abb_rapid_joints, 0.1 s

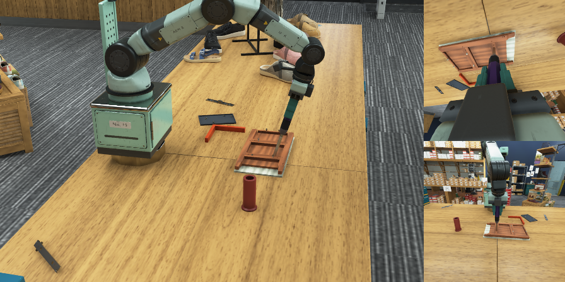R joints 5 54 18 72 -12 71 14, 539 22 200, -27 1 -96, -2 -100 -1, 27. Camera 688 -1697 901, -21 88 -43, 97 23 -1
MoveAbsJ [5.0,54.2,17.9,72.1,-12.4,71.4,14.2], vmax, fine, tool0;
g_MoveTo 27.2;

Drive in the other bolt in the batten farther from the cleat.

MoveAbsJ [5.1,53.9,17.9,72.7,-12.4,71.1,14.2], vmax, fine, tool0;
g_MoveTo 0.0;
